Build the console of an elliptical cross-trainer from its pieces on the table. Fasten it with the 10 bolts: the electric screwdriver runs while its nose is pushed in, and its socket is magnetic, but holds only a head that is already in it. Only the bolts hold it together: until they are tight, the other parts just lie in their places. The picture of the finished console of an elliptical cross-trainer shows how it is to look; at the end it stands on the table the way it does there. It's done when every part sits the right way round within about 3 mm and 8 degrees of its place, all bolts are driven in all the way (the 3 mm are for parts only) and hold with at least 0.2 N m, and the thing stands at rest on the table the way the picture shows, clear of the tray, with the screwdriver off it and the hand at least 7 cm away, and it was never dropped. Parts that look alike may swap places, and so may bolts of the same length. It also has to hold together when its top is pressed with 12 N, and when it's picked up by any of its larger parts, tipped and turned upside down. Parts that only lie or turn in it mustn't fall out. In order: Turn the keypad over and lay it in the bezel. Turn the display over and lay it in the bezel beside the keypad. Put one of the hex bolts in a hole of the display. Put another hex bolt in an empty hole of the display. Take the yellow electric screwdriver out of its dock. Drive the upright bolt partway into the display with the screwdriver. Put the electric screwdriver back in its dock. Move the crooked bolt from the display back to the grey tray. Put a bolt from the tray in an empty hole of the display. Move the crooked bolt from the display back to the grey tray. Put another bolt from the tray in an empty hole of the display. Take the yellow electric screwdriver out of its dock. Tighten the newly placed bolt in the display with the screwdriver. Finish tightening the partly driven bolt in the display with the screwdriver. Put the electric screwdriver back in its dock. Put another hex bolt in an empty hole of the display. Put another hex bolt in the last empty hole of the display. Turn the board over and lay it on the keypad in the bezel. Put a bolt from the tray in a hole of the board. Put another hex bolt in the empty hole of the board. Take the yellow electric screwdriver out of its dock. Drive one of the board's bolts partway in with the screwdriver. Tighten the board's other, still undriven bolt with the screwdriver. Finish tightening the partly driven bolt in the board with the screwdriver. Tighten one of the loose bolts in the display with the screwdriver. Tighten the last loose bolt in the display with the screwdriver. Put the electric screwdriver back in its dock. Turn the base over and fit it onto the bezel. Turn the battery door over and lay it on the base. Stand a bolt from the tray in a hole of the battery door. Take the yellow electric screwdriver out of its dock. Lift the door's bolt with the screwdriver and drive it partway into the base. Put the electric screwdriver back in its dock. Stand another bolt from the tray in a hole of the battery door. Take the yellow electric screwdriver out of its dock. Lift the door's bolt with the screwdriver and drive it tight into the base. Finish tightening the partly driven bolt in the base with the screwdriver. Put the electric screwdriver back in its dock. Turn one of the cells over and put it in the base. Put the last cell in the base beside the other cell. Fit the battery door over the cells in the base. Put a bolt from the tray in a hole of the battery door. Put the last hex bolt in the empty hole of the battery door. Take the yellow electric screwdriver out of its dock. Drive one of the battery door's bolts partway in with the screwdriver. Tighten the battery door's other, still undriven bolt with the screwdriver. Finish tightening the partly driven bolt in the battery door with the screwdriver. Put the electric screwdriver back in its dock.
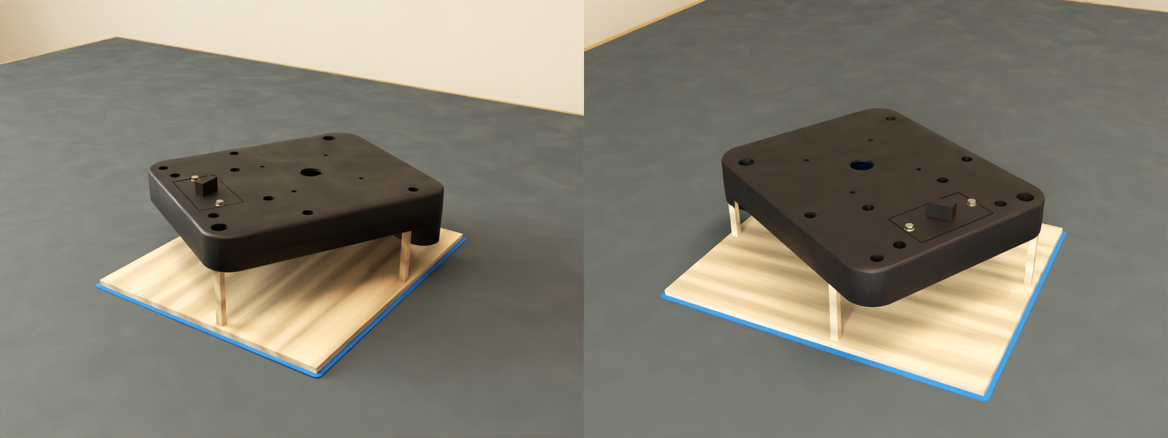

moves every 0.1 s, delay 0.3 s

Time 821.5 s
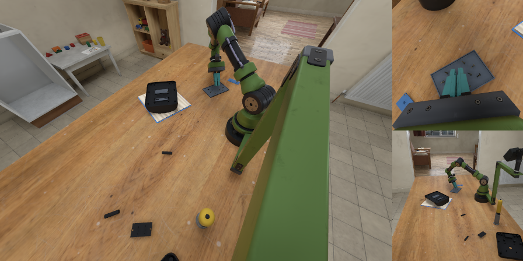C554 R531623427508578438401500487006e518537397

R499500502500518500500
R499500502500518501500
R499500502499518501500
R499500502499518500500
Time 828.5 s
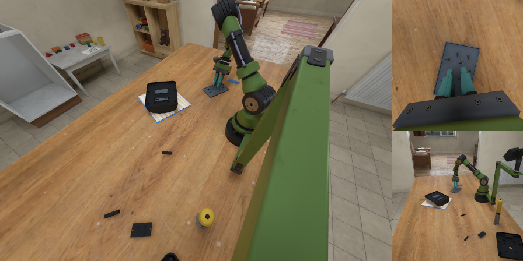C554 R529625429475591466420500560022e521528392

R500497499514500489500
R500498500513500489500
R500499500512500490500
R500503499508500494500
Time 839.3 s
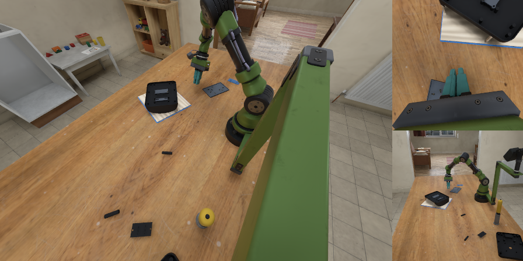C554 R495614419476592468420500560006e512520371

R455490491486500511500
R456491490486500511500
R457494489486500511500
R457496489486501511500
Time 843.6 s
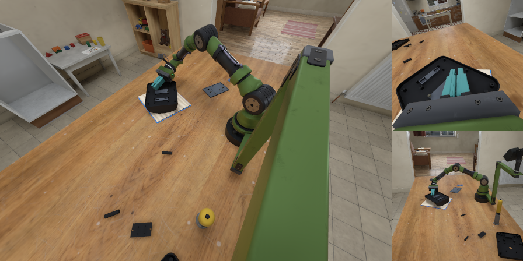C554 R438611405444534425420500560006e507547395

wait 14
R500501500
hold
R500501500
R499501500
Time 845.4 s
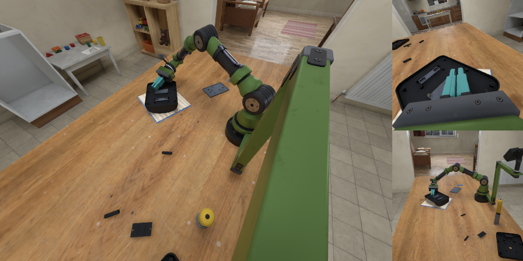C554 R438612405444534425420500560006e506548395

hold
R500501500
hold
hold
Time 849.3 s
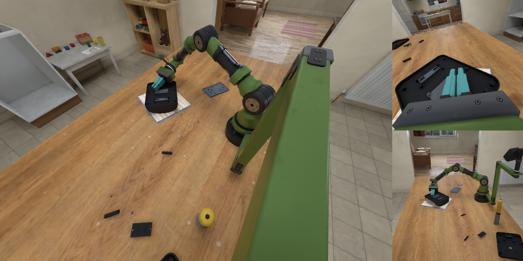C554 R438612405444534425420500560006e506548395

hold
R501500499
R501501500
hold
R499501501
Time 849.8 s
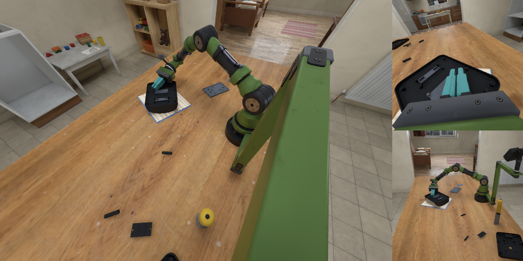C554 R438612405444534425420500560006e506548395

hold
R500501500
hold
hold
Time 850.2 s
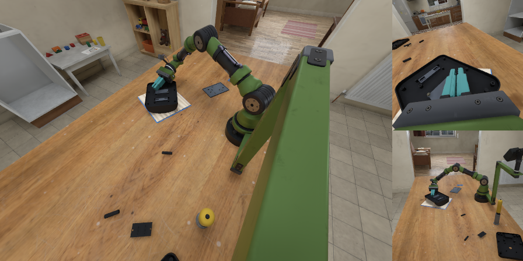C554 R438612405444534425420500560006e506548395

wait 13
R500500500500500500514
R500500500500500500505
hold
hold
hold
hold
hold
hold
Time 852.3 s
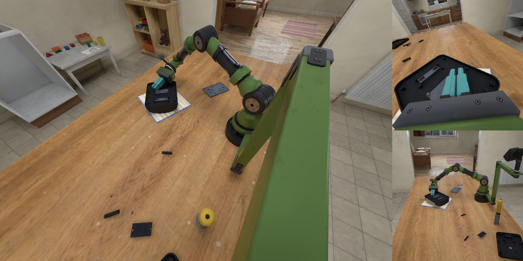C554 R438612405444534425420500560006e506548395

hold
hold
R500500500500500500505
R500497500
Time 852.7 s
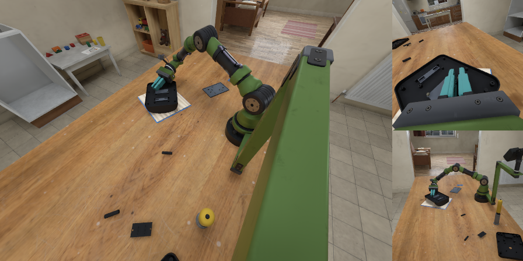C554 R438612405444534425420500560011e506548395

R500494499500500500511
R500492499
R500493500500500500510
R500495500
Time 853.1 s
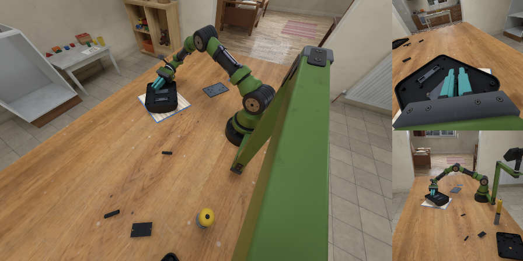C554 R438612405444534425420500560011e506548395

R500496500
hold
hold
hold
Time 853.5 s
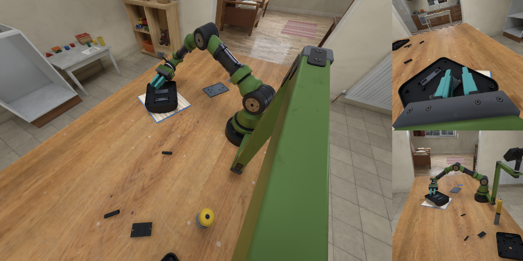C554 R438609405444534425420500560025e507546395

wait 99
R500499500500500500504
R501497497500499500500
R503494491500498500500
R507493481500497500500
R511494472501495500504
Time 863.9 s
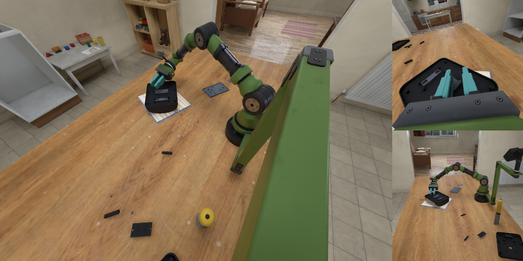C554 R438608405444534425420500560025e507545394

R515496462502493500500
R519497455502492499504
R521496452502491499500
R521495452502490500504e499477471
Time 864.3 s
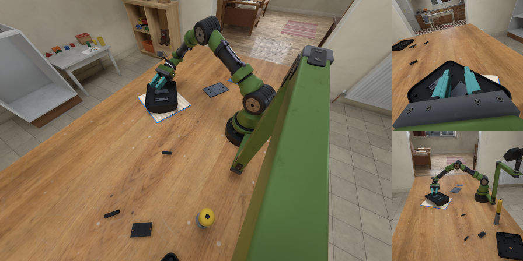C554 R441606397447535422417499556033e507539390

R520494452502490500500
R520493452502490499504
R521494452502491499500
R521494451502491499505
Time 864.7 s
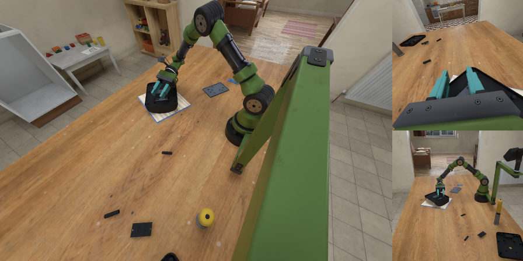C554 R451604374459538417410498544041e507526375

R521494451502490499500
R521495452502490500504
R521495452502491500500
R522495452502491499504
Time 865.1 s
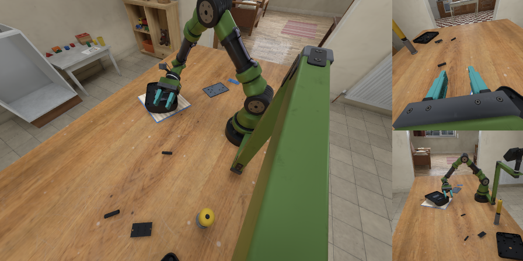C554 R459601355469541414405498533050e510519366

R523496452502491499500
R523495451502491500500
R523494452502491500500
R522494453502491499500
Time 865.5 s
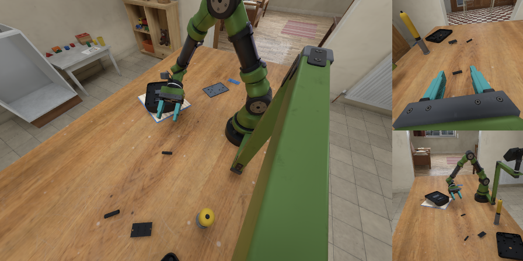C554 R469599333482544412402498519058e516512356

R520495454502491499500
R520496455502491499505
R519495454501491500500
R519494453501491500500
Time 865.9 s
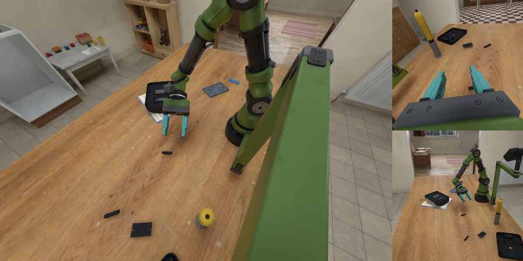C554 R479597312494547412400498505058e524506347

R521494453502491499500
R523494453502491499497
R521495455502492500500
R517494459502493500500
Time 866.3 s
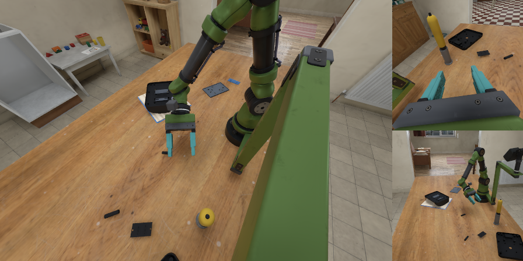C554 R487595291507549413400498491063e530504341

R513495468501494500500
R510497477500495500500
R506499484500497500500
R503499489500498500500
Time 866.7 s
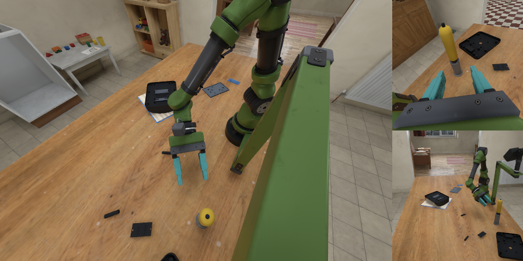C554 R496593272518552417402500479060e533503337

R503499493
R502499496
R501499498500500500500
hold
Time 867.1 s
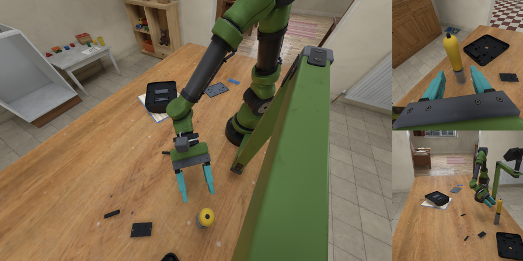C554 R500592264523553418404500473060e533503335

R500500500
hold
hold
hold
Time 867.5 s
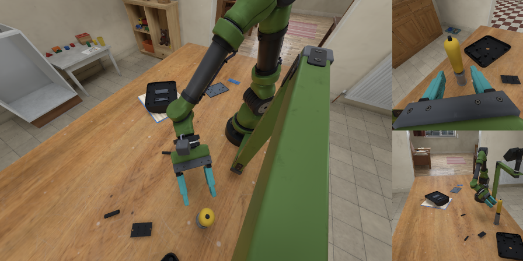C554 R500591262523553418404500473060e533503334

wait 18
R501503496
R503508490
R505511485
R506512482
R505510483
R504508487
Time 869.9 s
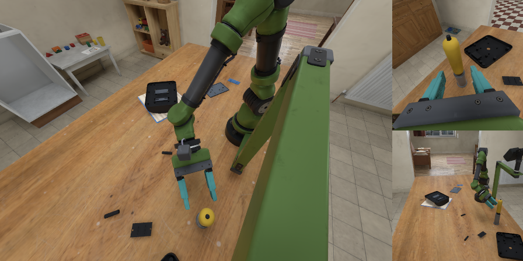C554 R501594260523553418404500473060e531504333

R502505491
R502504493
R502502496
R501501498
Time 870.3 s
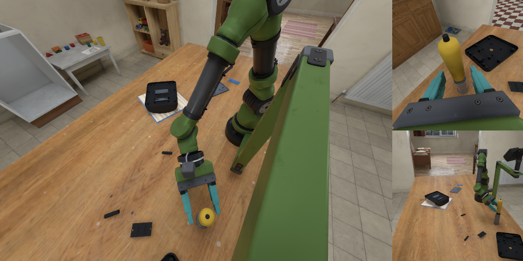C554 R503598253523553418404500473060e527506330

R500501499
R500501499
hold
hold
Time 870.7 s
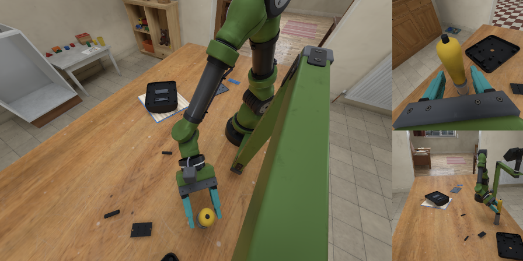C554 R504599251523553418404500473060e526506329

R500500500500500500460
R500500500500500500460
R500500500500500500460
R500500500500500500460
R500500501500500500460
R500500501500500500490
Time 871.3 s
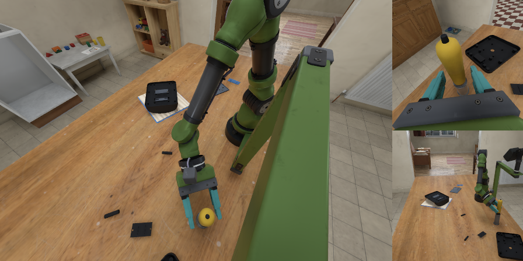C554 R504599251523553418404500473058e526507329

R500500501500500500490
R500500501500500500490
hold
hold
hold
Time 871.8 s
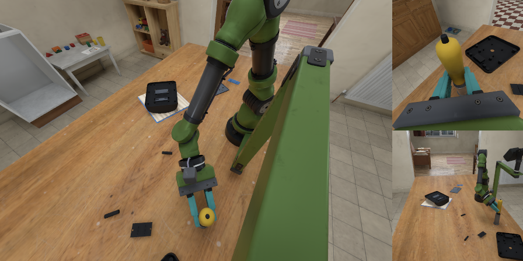C554 R504599251523553418404500473033e526507329

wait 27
R500497501
R500487501
R499474501
R499460500
R499455500
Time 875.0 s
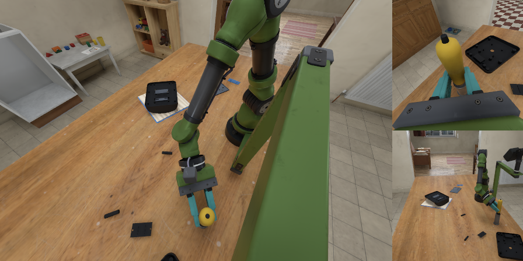C554 R504598251523553418404500473033e526506329

R499462500
R499472502
R497480507500502500500
R493487514500504500500
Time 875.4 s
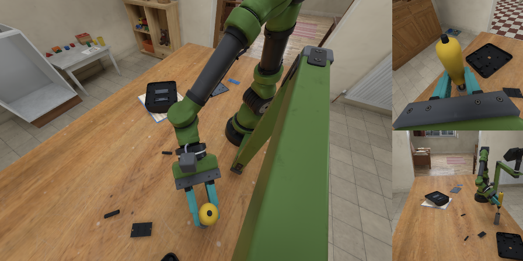C554 R503581252523553418404500473033e538502334

R489493523499506499500
R485497532499509500500
R483500541500511500500
R481500545500512500500
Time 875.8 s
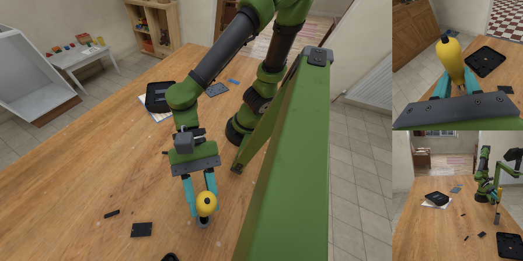C554 R501574256519553418403500477033e545501337

R479500546500513500500
R477500547500513500500
R476501548500513500500
R477502549500513500500
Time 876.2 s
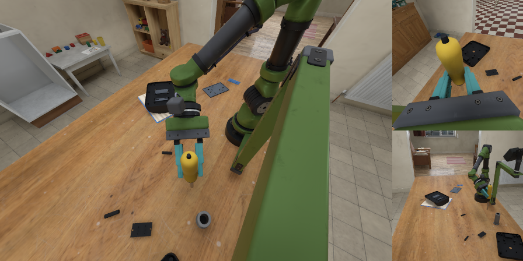C554 R493574274505553415400500494033e552500340

R478502547500512500500
R478501546500512500500
R478501548500513500500
R478501549500513500500
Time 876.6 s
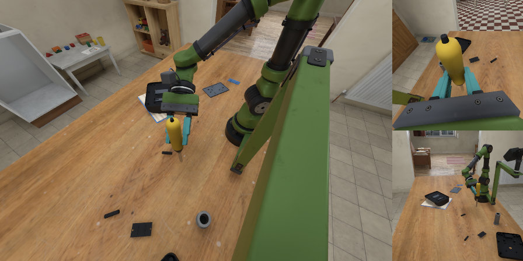C554 R483574296488552416401500514033e554500342

R477500549500513500500
R476500549501513500500
R478500548500513500500
R480500548500513500500
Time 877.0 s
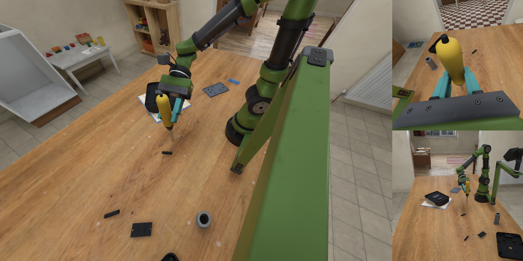C554 R474575317472552419406500533033e551500344

R479500550500513500500
R477500550500513500500
R477500550500513500500
R478500549500513500500
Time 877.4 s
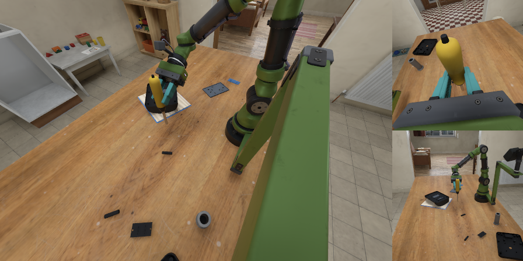C554 R464575338457553427414500551033e545501346

R479499548500513500500
R480498549500513501500e480507510
R479498550500513501500
R479499549500513500500
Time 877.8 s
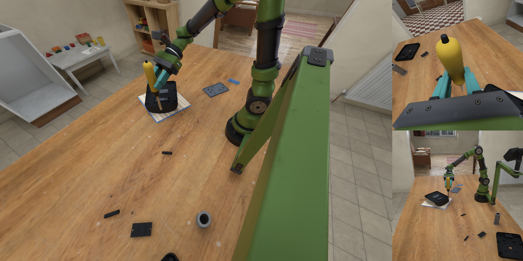C554 R454575360444553436425501566033e536503351

R479499550500514500500
R480500548500513500500
R482501545500512501500
R485503540500511501500
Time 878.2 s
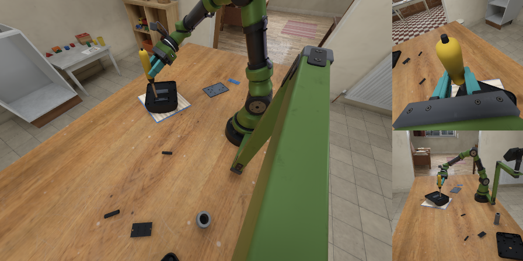C554 R445575382433553449440501580033e527507357

R489507528500508500500
R493510515500504500500
R496509506
R498507501500501501500
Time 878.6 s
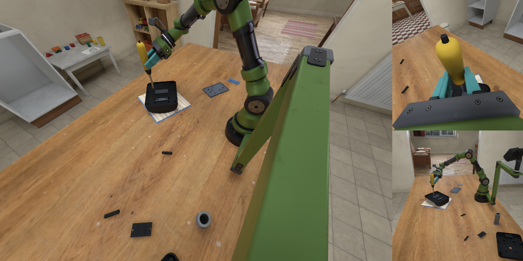C554 R438576401425553461454501589033e519512363

R499505500
R499504499
hold
R500500500
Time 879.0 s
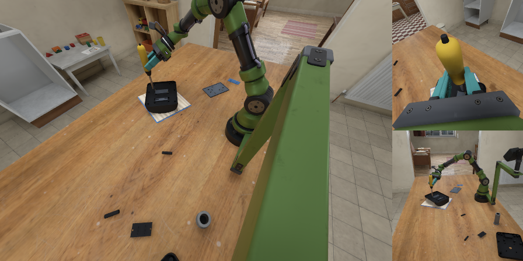C554 R436580403423552463457500590033e517514366

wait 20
R501499501
R502500503
R503501504
R504502505
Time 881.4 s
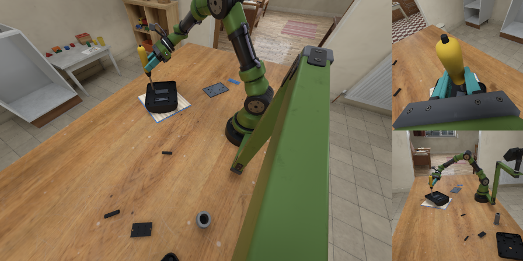C554 R436581403423552463456500590033e516515366

R503502505
R501502503
R500503500
R500503500
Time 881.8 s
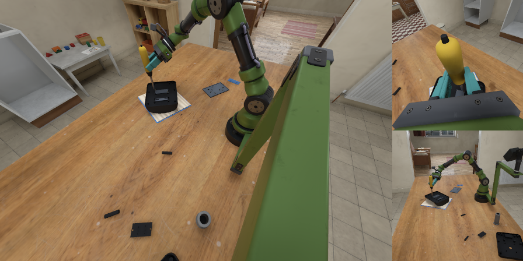C554 R437582405423552463456500590033e516515367

R501503500
R501503499
hold
R501504499
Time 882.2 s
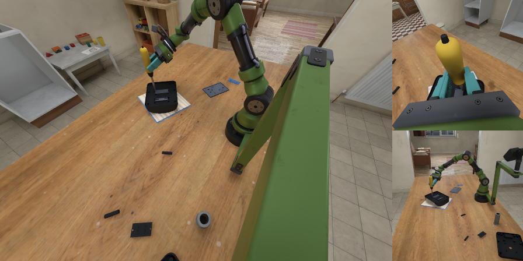C554 R438583406423552463456500590033e516516368

hold
R501504499500500499500
hold
R501502499
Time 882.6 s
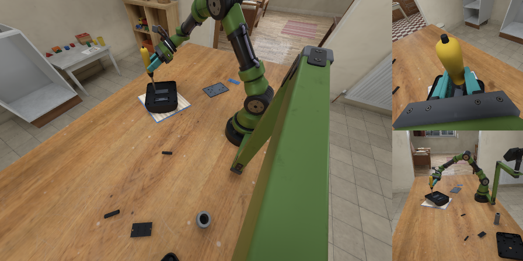C554 R438583406423552463457500590033e516516368

R500501500
R500501500
hold
hold
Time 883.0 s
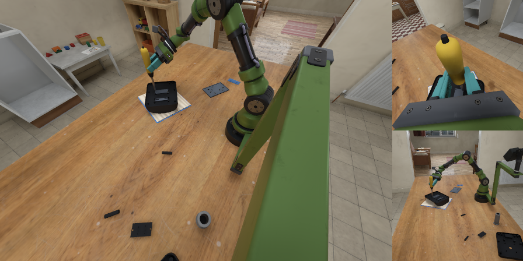C554 R438583406423552463457500590033e516515368

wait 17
R501501500
R501503500
R501505500
R501506499
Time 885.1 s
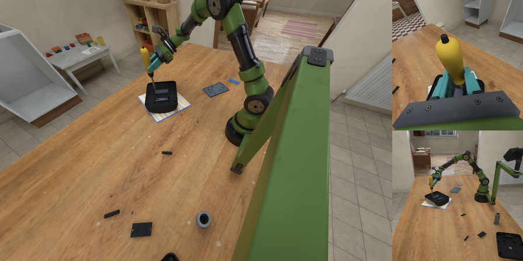C554 R438584406423552463457500590033e516515368

R501505499
R501504499
R501504499
hold
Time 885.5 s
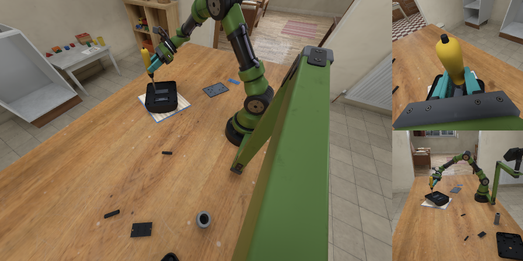C554 R438584406423552463457500590033e516516368

hold
hold
hold
hold
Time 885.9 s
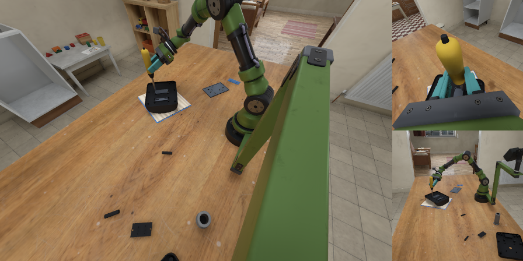C554 R438585405423552463457499590033e516516368

hold
hold
hold
hold
